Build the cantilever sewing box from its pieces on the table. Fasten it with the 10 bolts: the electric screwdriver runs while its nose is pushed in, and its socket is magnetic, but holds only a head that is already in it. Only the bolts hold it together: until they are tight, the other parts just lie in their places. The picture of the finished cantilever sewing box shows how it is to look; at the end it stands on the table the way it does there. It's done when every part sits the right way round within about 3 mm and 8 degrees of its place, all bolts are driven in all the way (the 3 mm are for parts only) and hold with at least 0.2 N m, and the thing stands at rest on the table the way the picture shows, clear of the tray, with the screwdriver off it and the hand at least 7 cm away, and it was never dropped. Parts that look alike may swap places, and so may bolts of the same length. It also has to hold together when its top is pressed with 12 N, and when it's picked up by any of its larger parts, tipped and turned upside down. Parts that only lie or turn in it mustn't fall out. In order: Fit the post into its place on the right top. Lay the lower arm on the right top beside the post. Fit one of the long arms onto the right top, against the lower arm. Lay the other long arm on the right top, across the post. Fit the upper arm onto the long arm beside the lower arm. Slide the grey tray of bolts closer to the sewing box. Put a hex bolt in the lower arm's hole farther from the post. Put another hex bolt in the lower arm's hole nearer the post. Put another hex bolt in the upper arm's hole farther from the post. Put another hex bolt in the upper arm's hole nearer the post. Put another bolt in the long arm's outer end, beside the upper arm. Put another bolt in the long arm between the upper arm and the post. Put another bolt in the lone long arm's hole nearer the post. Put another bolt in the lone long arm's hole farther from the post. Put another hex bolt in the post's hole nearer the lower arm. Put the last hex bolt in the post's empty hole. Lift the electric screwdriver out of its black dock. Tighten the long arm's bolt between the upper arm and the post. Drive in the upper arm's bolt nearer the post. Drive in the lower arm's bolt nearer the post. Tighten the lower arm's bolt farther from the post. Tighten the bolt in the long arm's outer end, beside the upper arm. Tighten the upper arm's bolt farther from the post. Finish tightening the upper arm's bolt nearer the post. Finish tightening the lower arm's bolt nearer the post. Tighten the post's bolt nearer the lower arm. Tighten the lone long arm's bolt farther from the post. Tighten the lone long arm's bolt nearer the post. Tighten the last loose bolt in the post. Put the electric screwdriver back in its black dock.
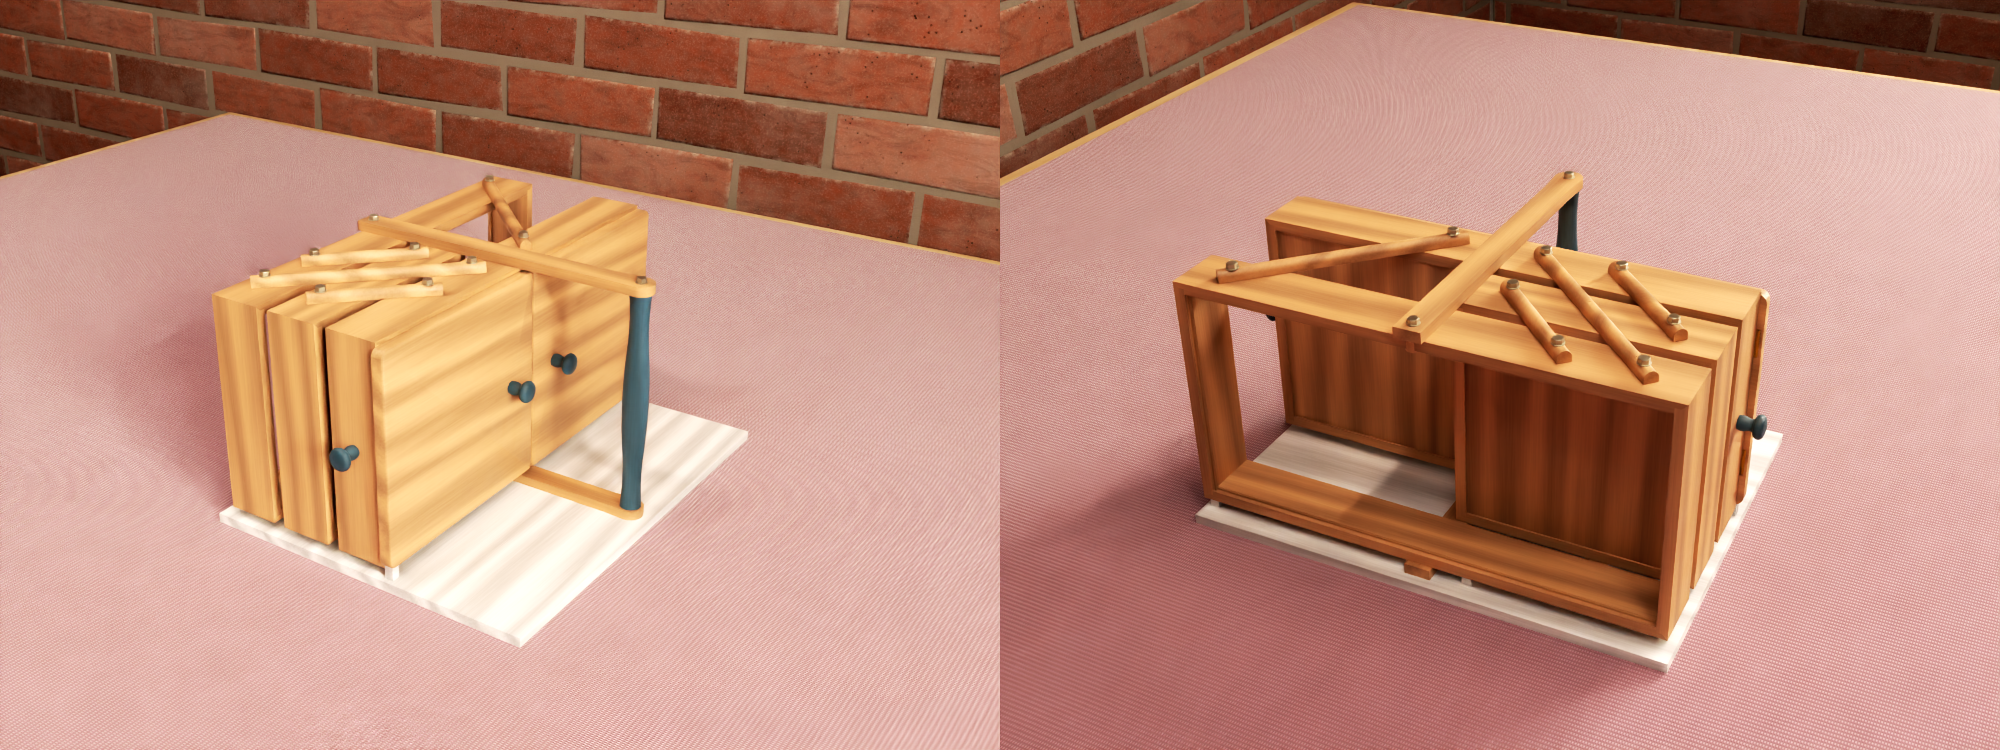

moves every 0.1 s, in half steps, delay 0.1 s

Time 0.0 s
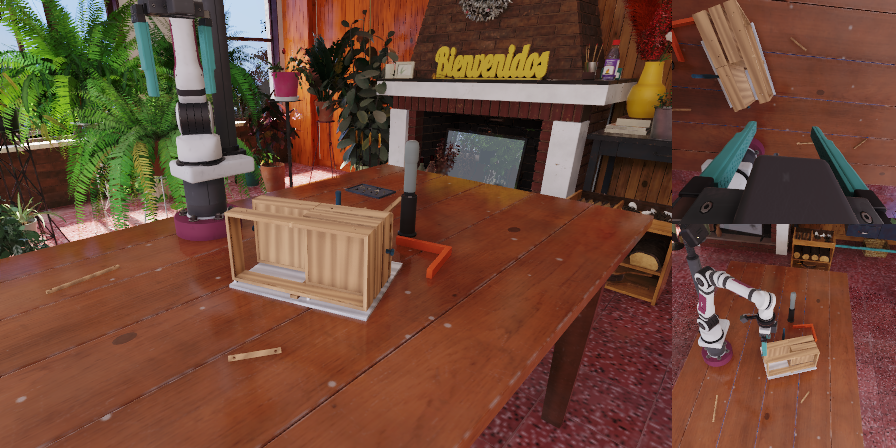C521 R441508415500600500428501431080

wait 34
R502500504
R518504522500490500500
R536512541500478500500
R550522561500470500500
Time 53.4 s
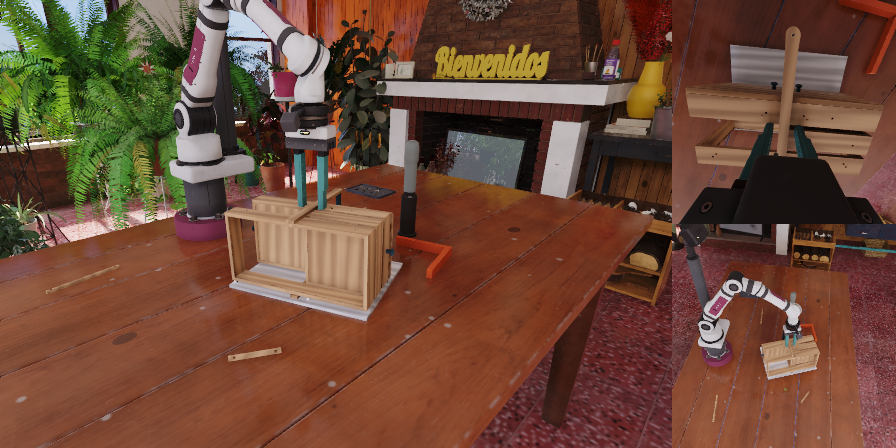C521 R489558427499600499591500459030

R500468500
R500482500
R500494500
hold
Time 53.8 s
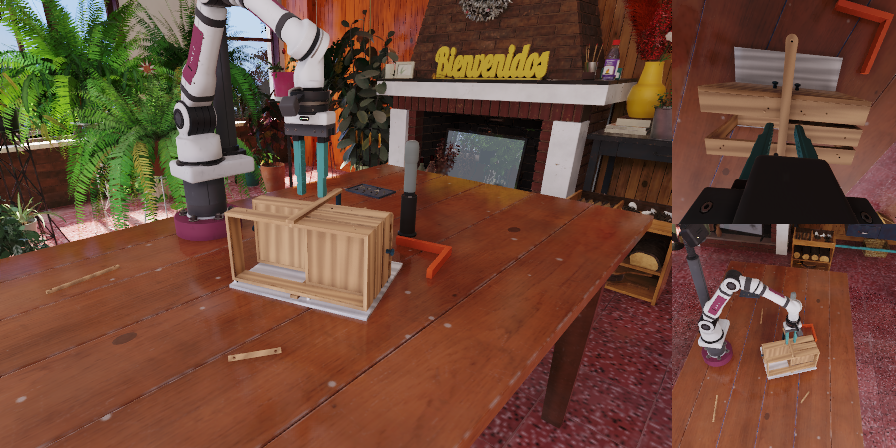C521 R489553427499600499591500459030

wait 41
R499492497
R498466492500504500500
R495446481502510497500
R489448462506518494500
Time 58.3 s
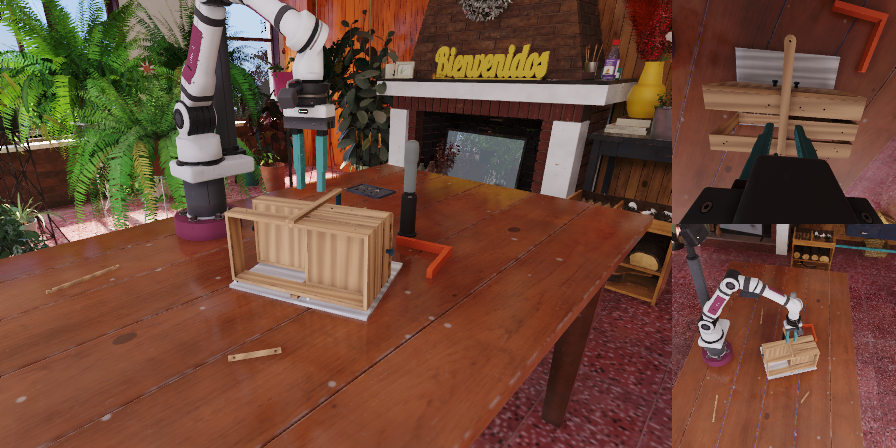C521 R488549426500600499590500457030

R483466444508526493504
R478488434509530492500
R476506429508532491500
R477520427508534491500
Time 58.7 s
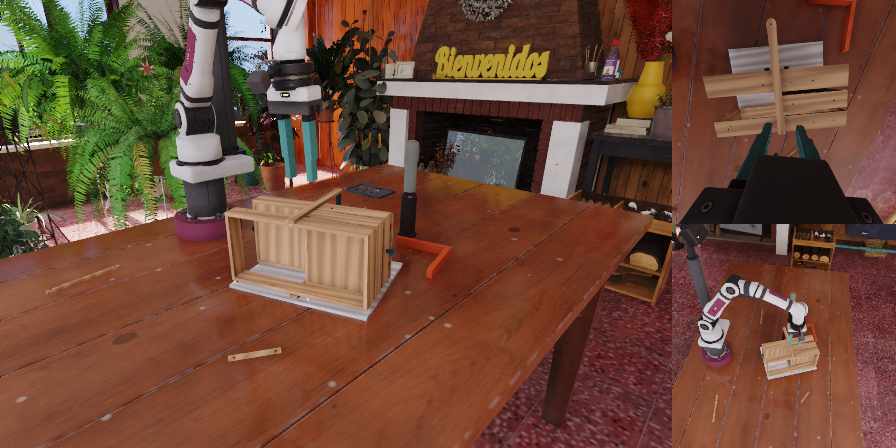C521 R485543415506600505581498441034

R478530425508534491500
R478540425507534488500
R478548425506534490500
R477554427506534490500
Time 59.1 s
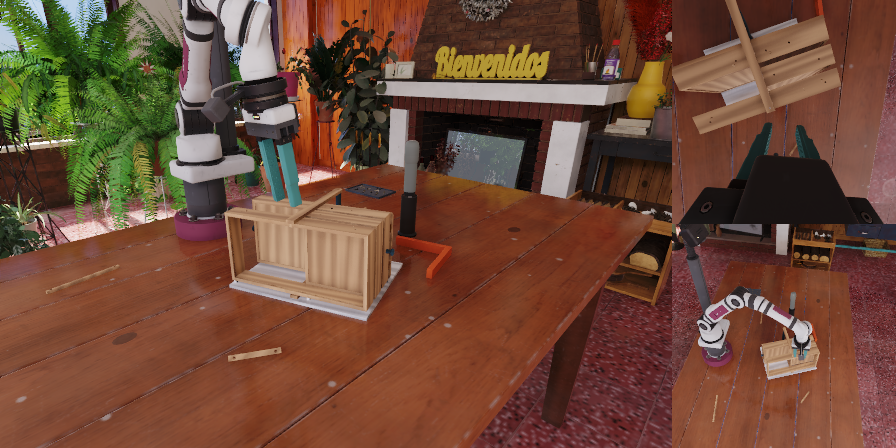C521 R480549400515598509564497423034

R477560427506534490500
R477568427506532490500
R477572432506530490500
R481578436505528491500
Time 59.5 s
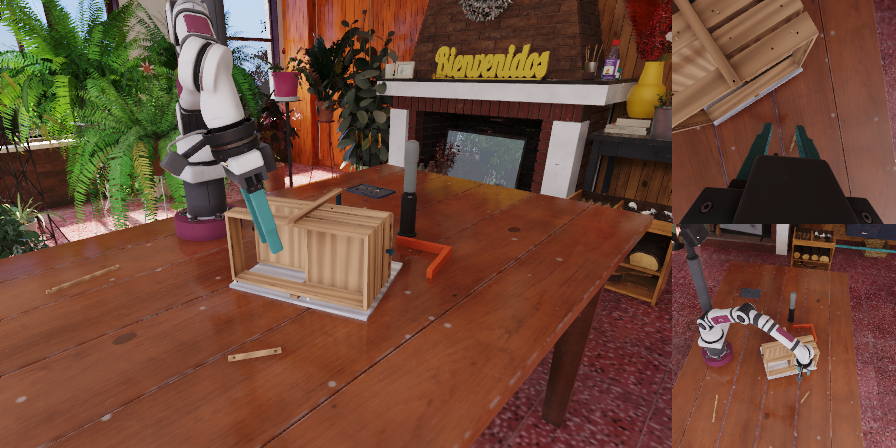C521 R476562385524596511545499411034

R484582443505526491500
R487588449504524493500
R489588459503518495500
R494582474500512496500
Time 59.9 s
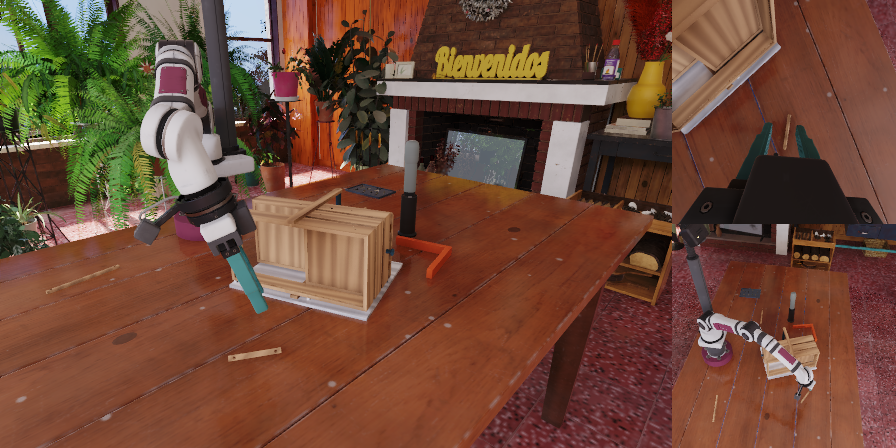C521 R473579374531594511528502404034

R496566486
R498536495498504499500
R499512497
hold
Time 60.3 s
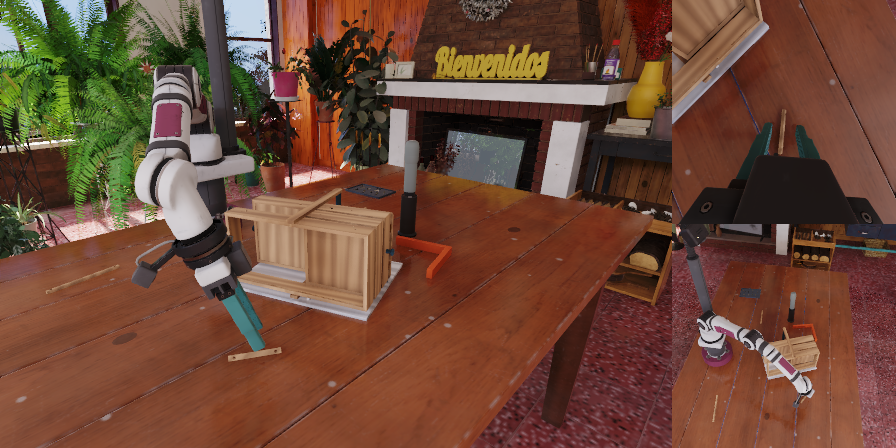C521 R472590371533594510524501403034

hold
hold
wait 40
R500502500498500503466
R498506503497500514500
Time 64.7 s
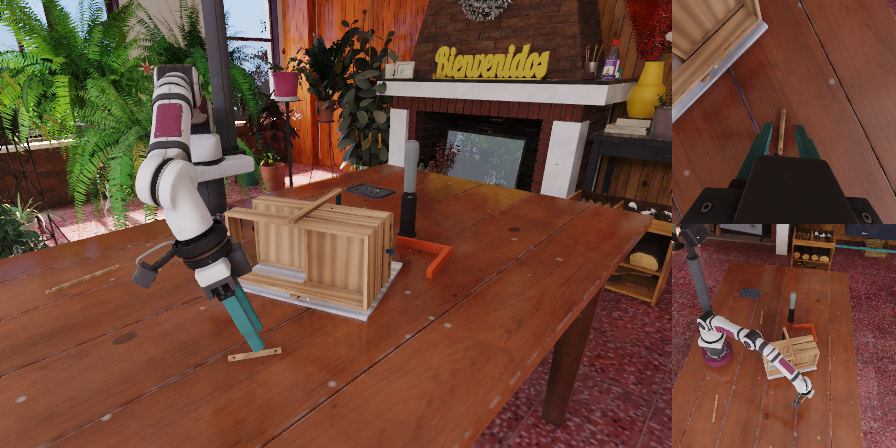C521 R472590371533594509524501403034

R497508505494500522500
R495510504492500530500
R494510503493500533500
R493508501491500532500
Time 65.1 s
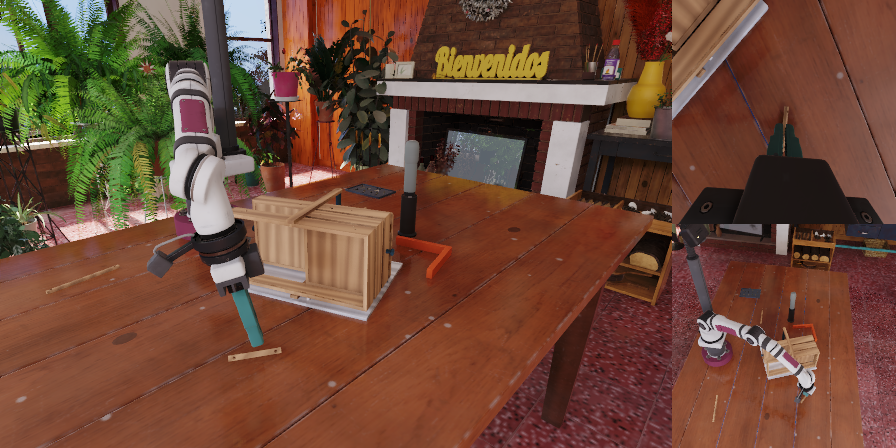C521 R471592372516599505524501403000

R493510501492500526500
R497516501495500518500
R499520502
R499520502500500504500
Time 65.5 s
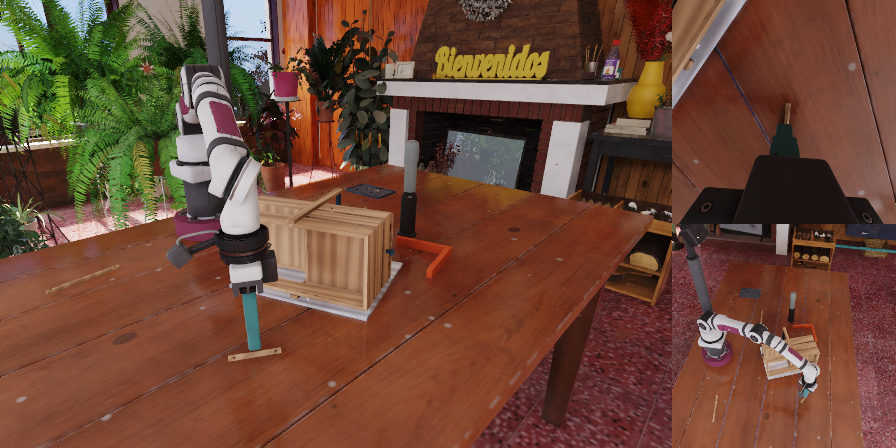C521 R470595372500600500524500403000

R499516497
R502510492
R503510486
R504510484
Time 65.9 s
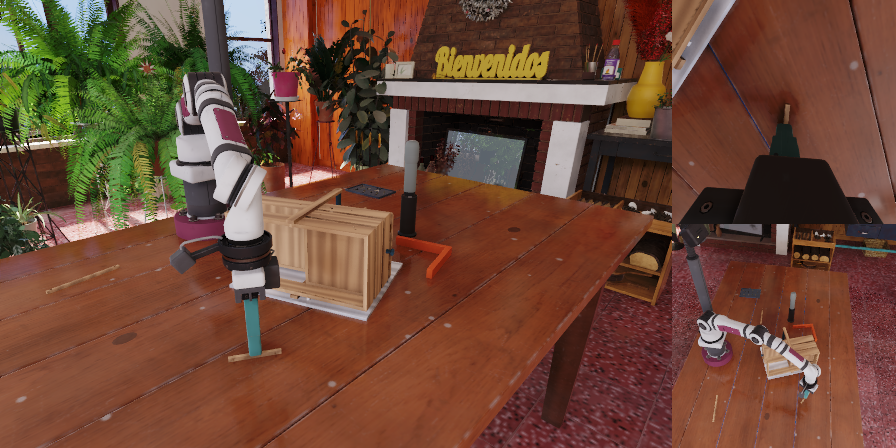C521 R470596371499600500524501403000

R503508486
R502498492
R500486500501500498526
R500478504
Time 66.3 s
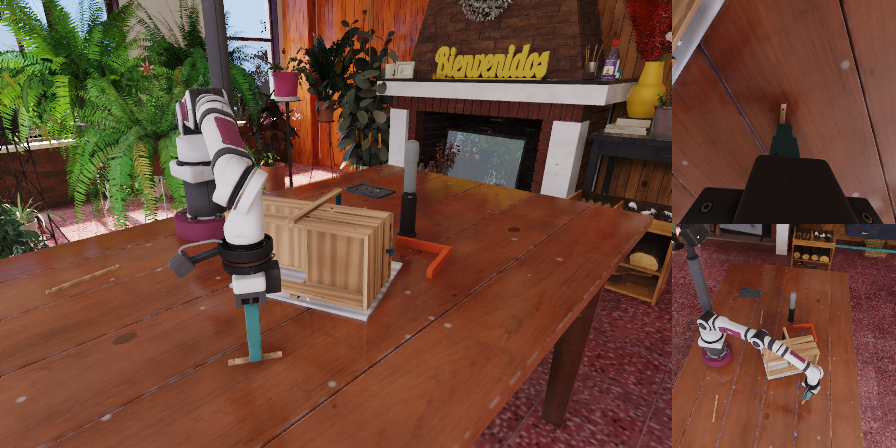C521 R471596369499600501524501403000

R499476506500500500500
hold
hold
hold
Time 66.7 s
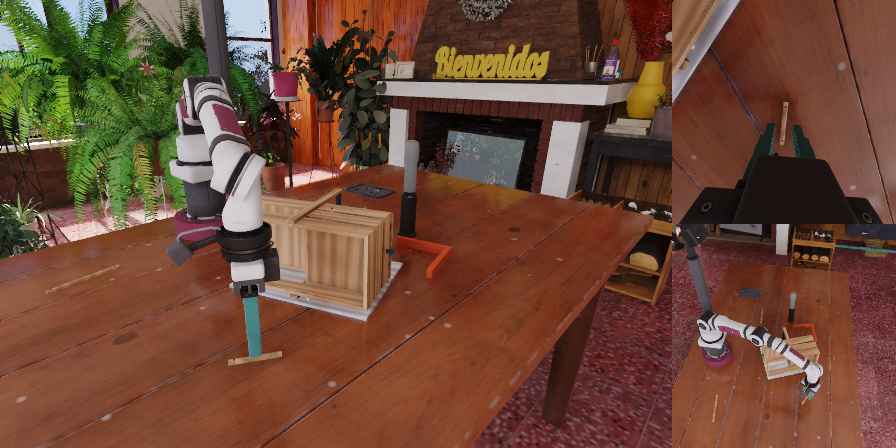C521 R471592369499600501524501403026

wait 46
R500502500500500500489
R498516499
R497532501
R500532500
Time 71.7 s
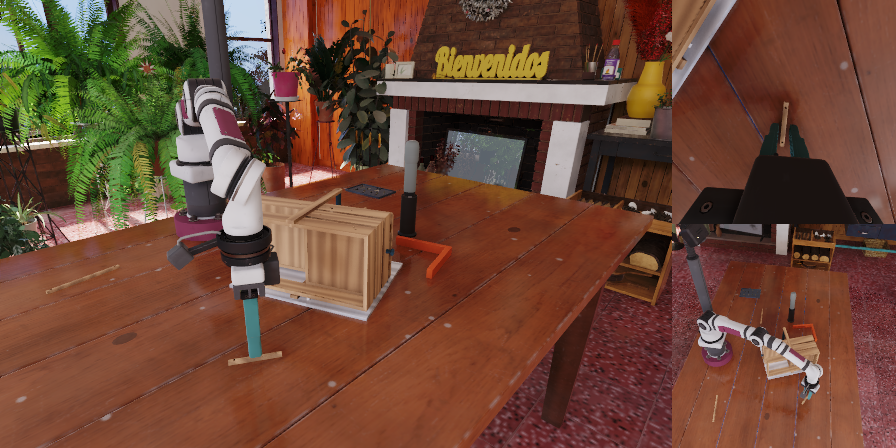C521 R470594370499600501524501403015

R500524500
hold
R500506500
R500506500500500500486
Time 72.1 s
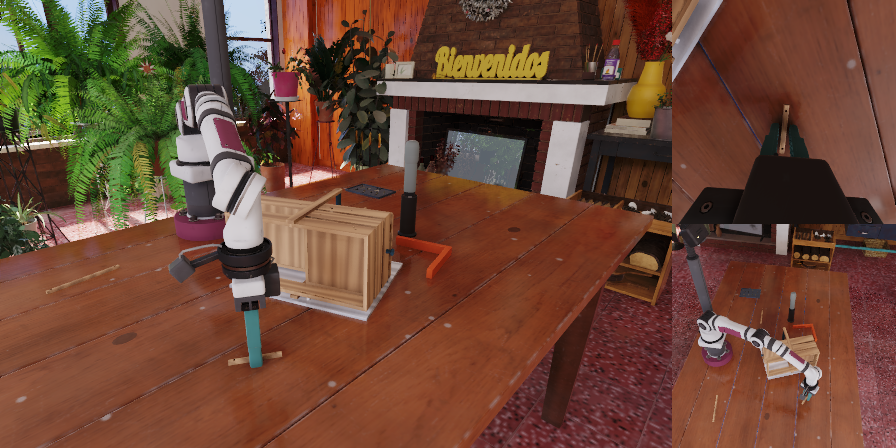C521 R470598370500600501524501403014

hold
hold
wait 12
R501496503
R502476504500504500500
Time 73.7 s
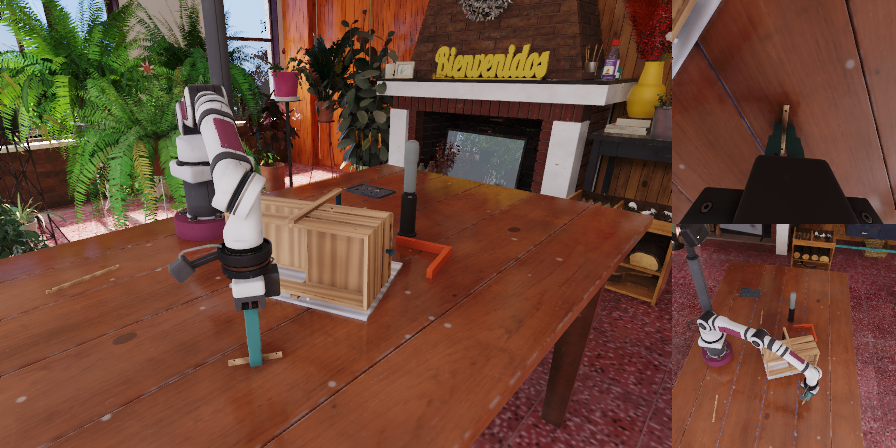C521 R471598369500600500524500403006

R509456508500510500500
R519448520500522500500
R525446533500532500500
R529446537502536501500
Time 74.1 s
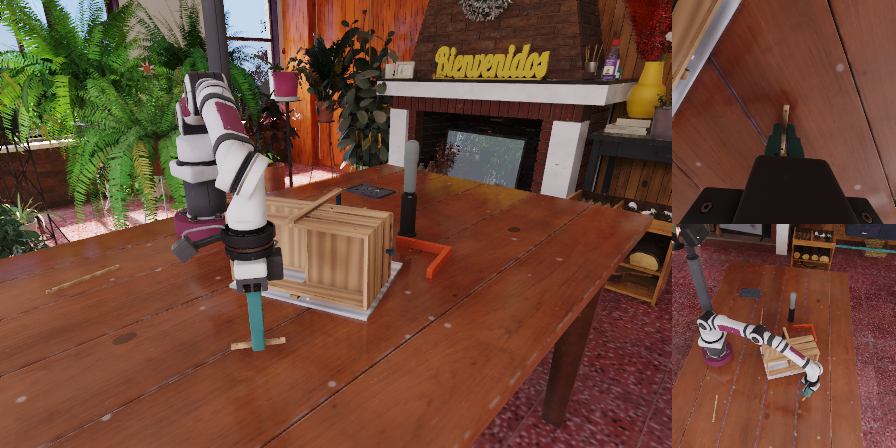C521 R473591371500600500516500401006

R530446540502538501500
R529448542502540501500
R529448542503540499500
R529450542503538499500
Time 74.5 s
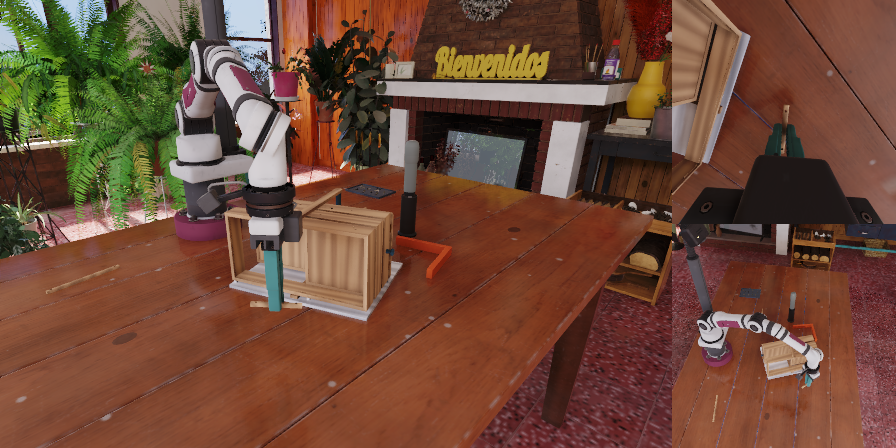C521 R479580379500600499489499401006

R527452541500538500500
R526454543500540500500
R525456542503540499500
R523456541503540499500
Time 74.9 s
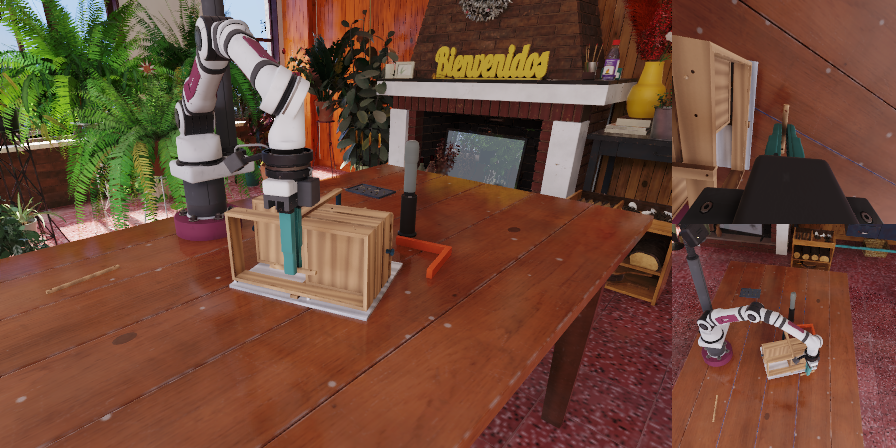C521 R485569388500600499461499408006

R522458542502540501500
R521462544502540501500
R521464544502538501500
R519466543503538499500
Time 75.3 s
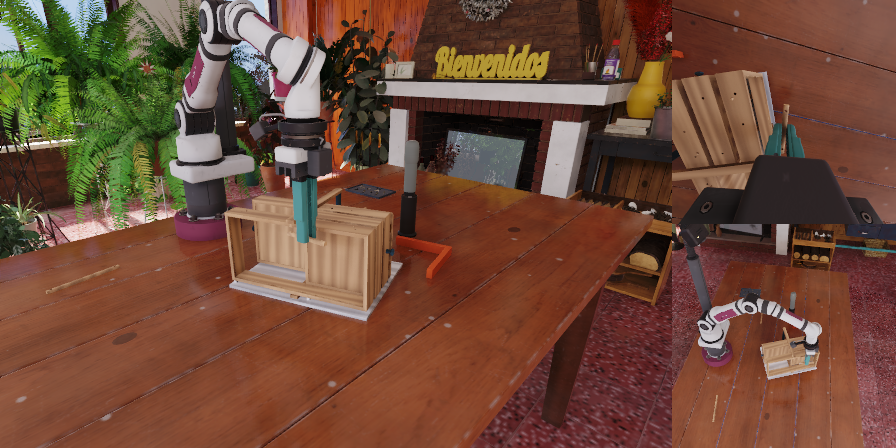C521 R489561397500600499437499423006

R519470543501538498500
R517474542500540500500
R517482542502540501500
R514494540503538499500
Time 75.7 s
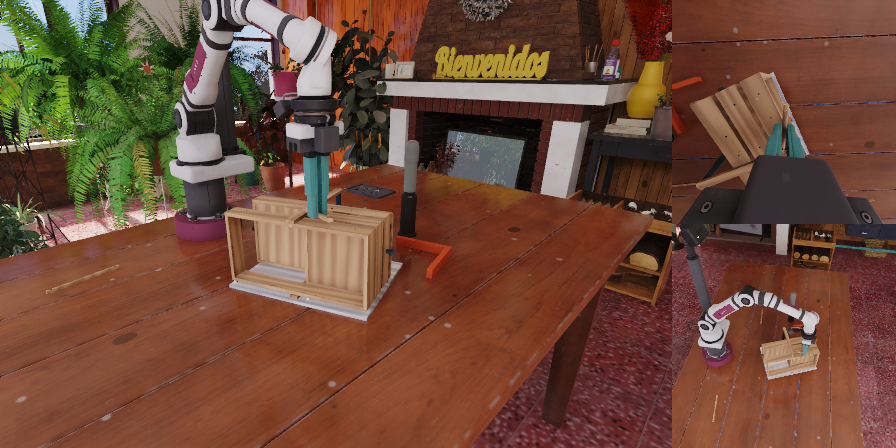C521 R493554406500600499418500443006

R512510535501530498500
R508526523500520500500
R504530514500510500500
R502518505
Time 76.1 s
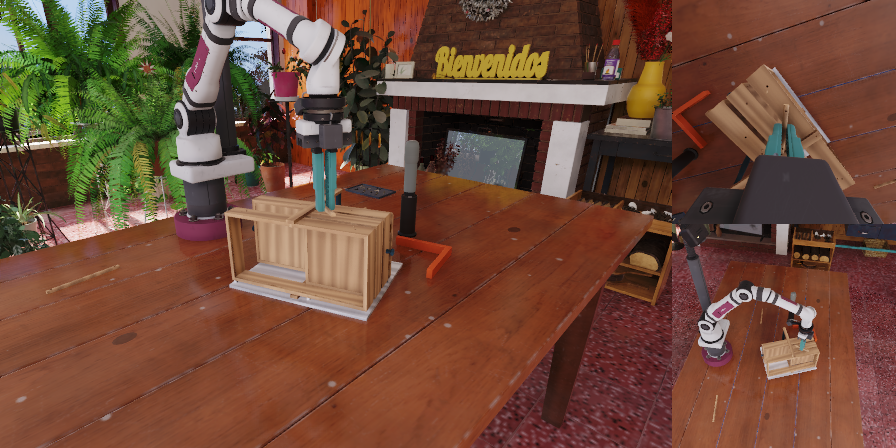C521 R496556413500600500407500463006

hold
hold
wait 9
R500504500
R500508500
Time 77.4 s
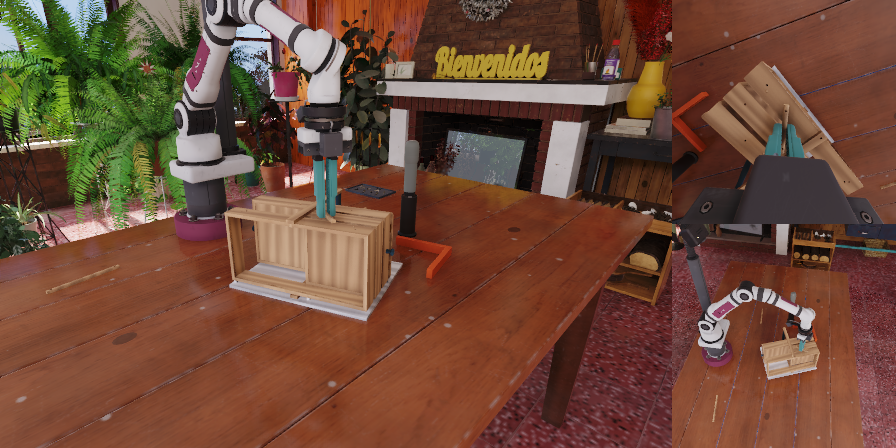C521 R496558413500600500407500464006

R500510500
R500510500
hold
hold
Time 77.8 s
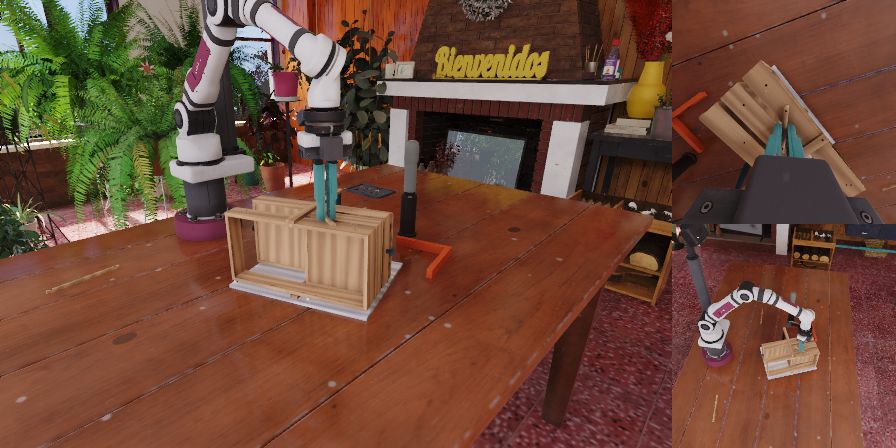C521 R496560413500600500407500464006

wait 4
R499502497
hold
hold
hold
R498504499
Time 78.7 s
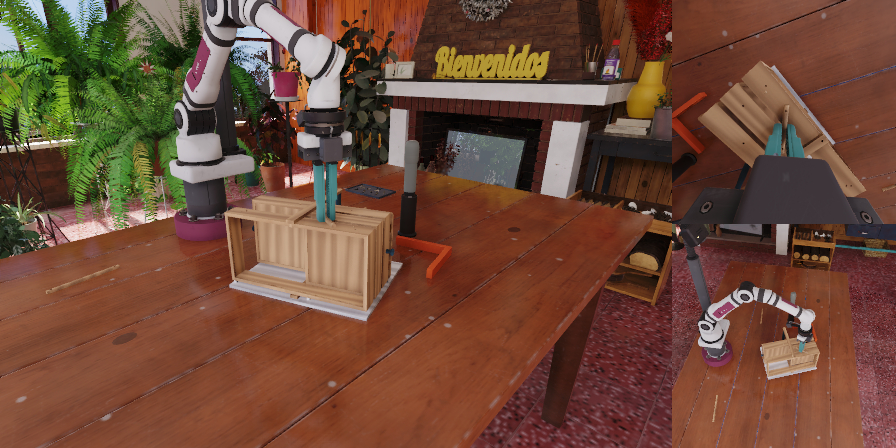C521 R496560413500600500407500464006

hold
hold
hold
R498504499500502500514
R498504499500502500508
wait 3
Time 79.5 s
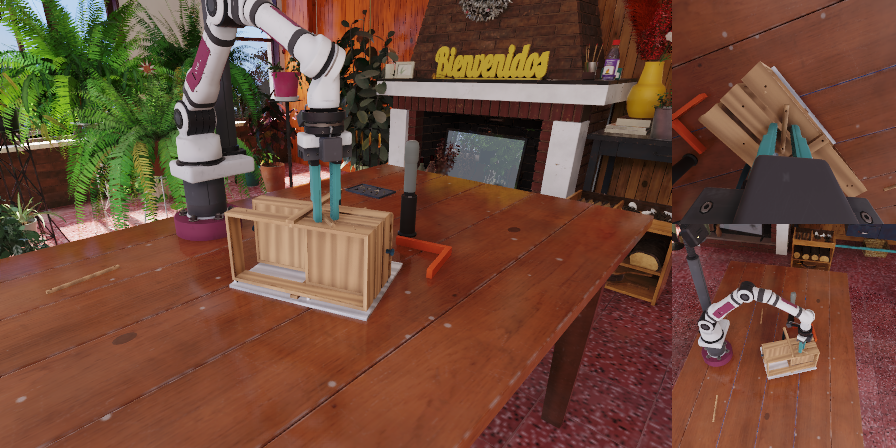C521 R496560413500600500406500465016

hold
R502502501500498500507
R502492501
R502480501
R500468500
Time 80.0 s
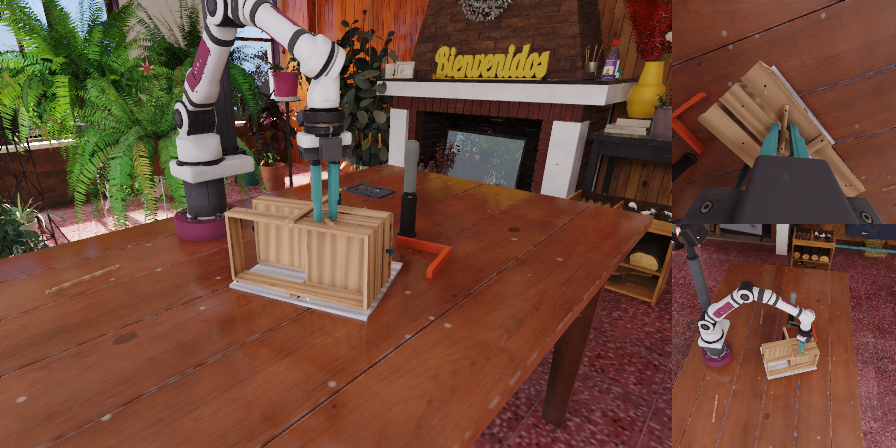C521 R496559413500600500407500464021

R500466500
R500478500
hold
hold
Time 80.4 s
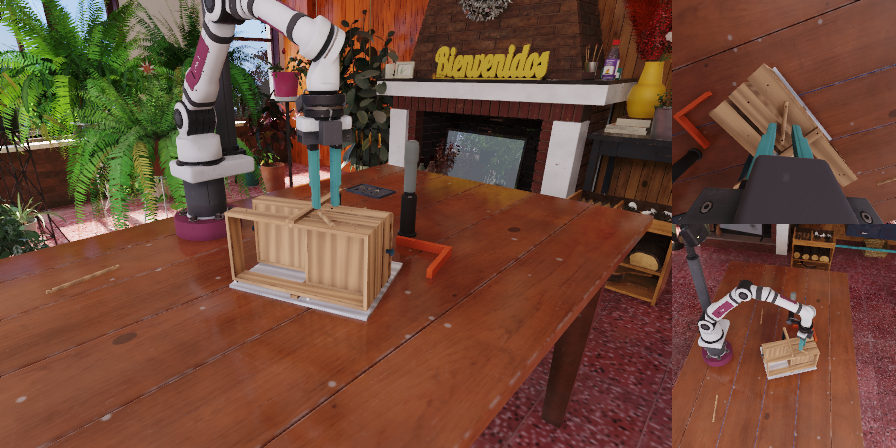C521 R496554413500600500407500464022

R500500500
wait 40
R492484514500498500500
R483462534500494500500
R485452558500484500500
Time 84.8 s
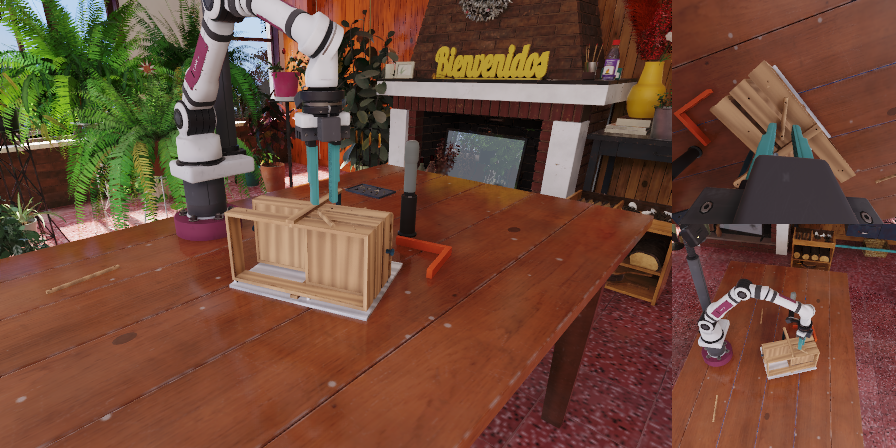C521 R495551415500600500407500464022

R491456580500472500512
R499466594502460501500
R506478602503452502500
R509490606503446502500
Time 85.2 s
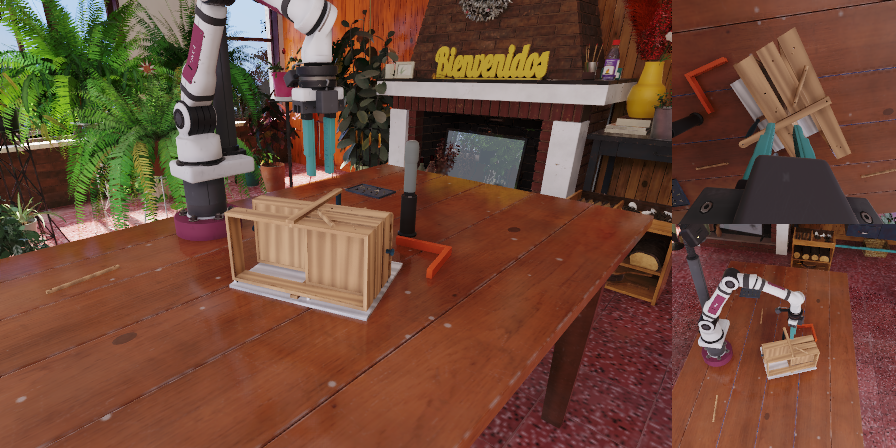C521 R494543432501600499417500444033

R509500606502444501500
R509510606502440501500
R507520605502438501500
R505526604502436501500
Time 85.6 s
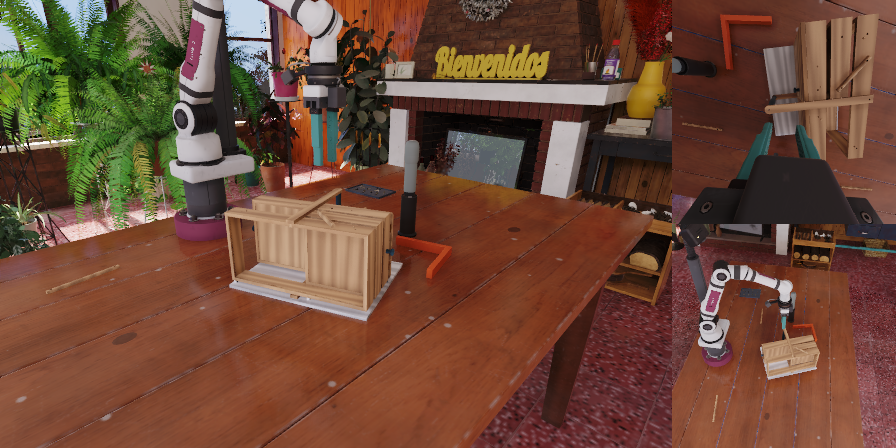C521 R495544453500600499447499416034

R501532604502434501500
R500538601504432500500
R499542598504432500500
R497546595503432499500
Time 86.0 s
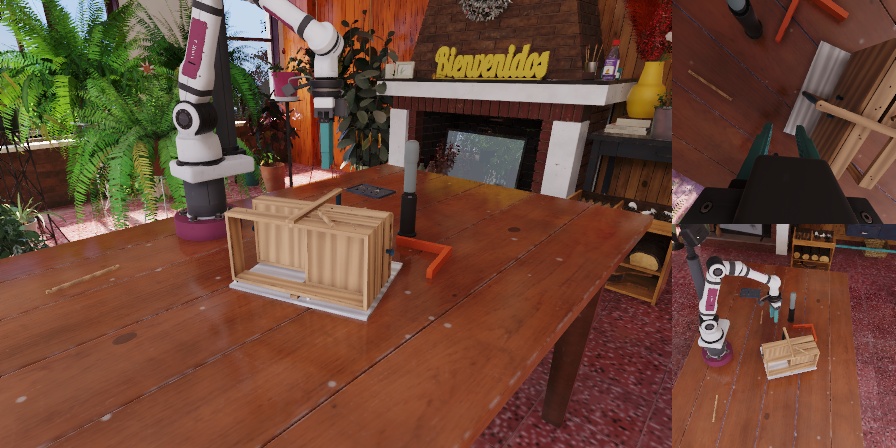C521 R495551474500600499491499400034

R494552591503432499500
R494558587502434501500
R495564585502436501500
R500572581503440499500
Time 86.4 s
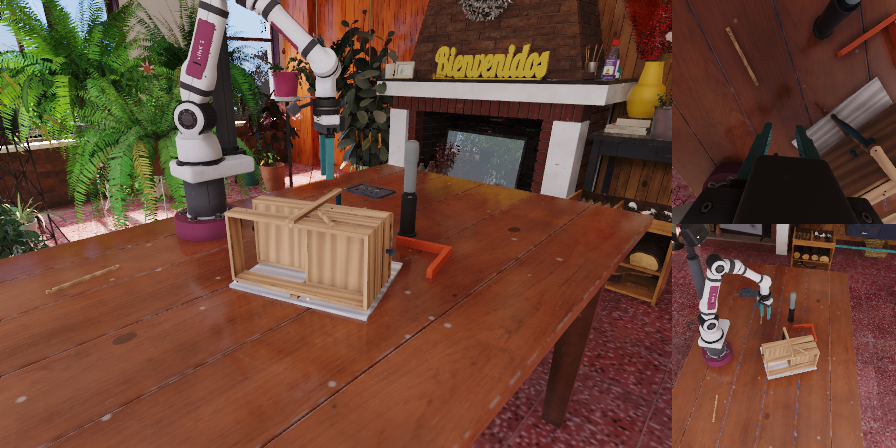C521 R494562492499600499537499407034

R506578575504444500500
R512580564503450499500
R521582556503458499500
R529576542504472498500
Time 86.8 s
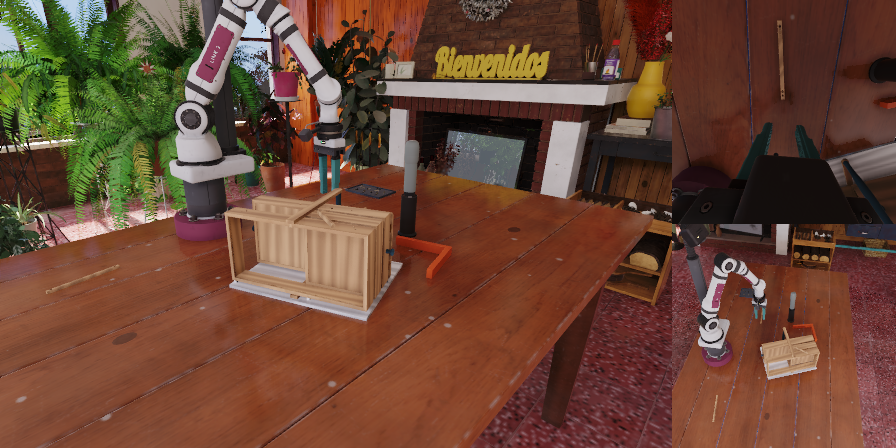C521 R495579506499600499569500428034

R534566526504484498500
R527544513
R512520507
R503504502501498498500
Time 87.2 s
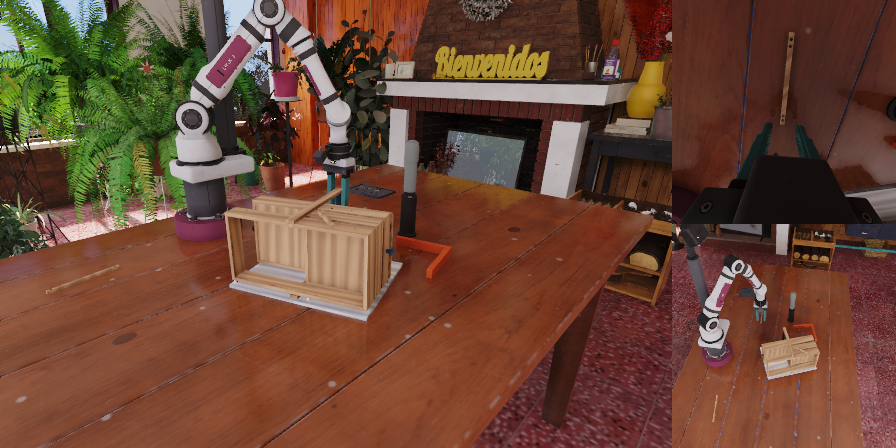C521 R501590511499600500576501435034

hold
hold
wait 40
R500500500500500500466
R512502511
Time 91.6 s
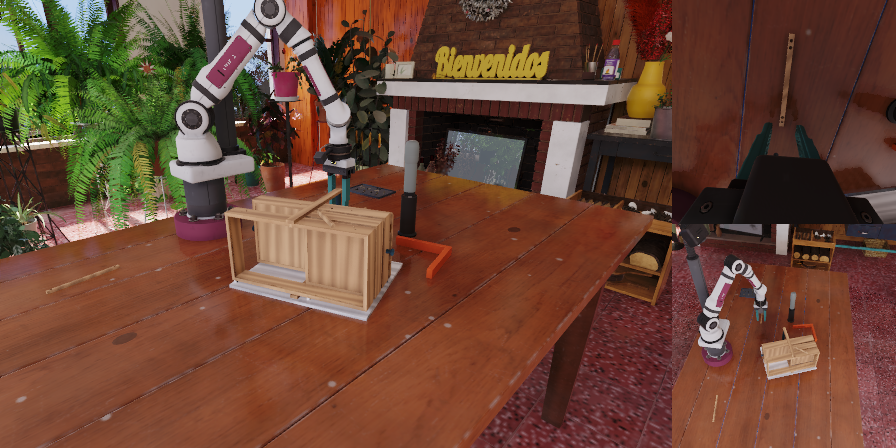C521 R501590511500600500577500436034

R530506528
R544510541500502500500
R548510546
R540514539500502500500
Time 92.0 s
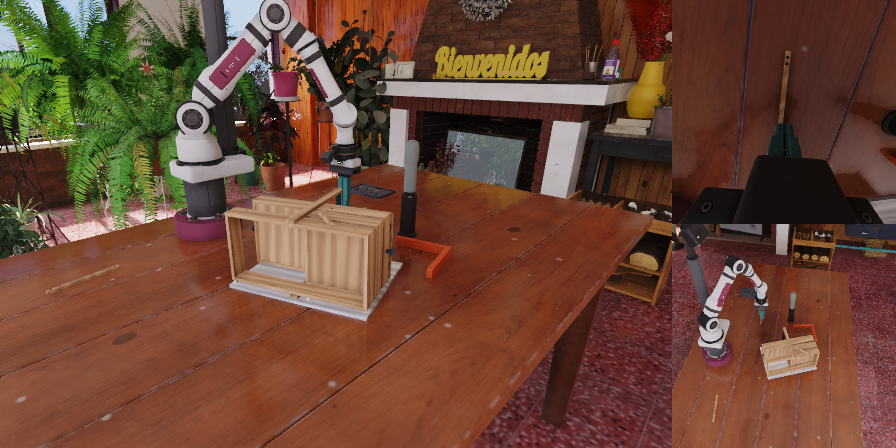C521 R506592516499600500577500436000

R526520524501502498500
R512522511
R504520505
R503514499
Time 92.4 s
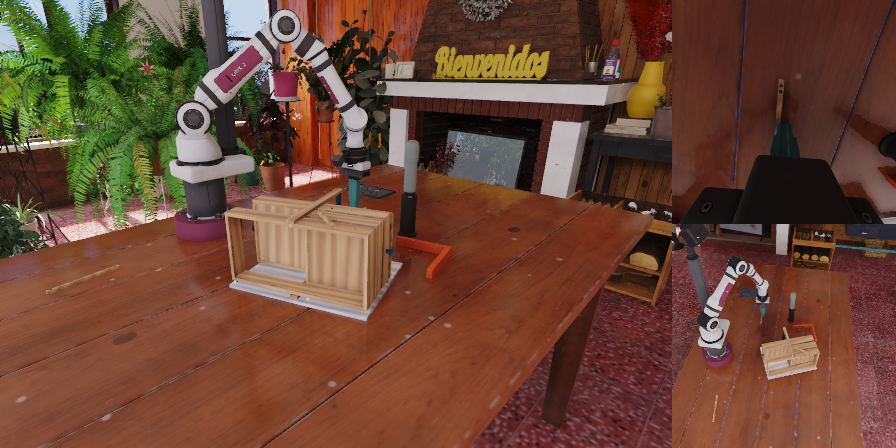C521 R512595522500600500576500435000

R508508493
R509502492
R505494496
R493488505
